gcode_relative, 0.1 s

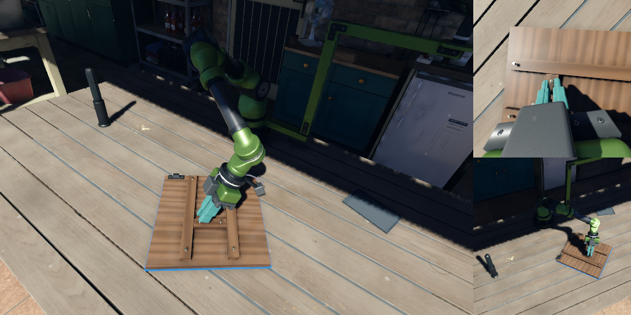R 459 151 51, 39 -27 -88, -59 -81 -1, 10. Camera 792 431 593, -67 -40 -62, -57 82 8

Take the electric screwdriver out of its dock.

G91 G1 X-0.1 Y0.1 Z6.4 A0.0 B0.0 C0.0 S22.4
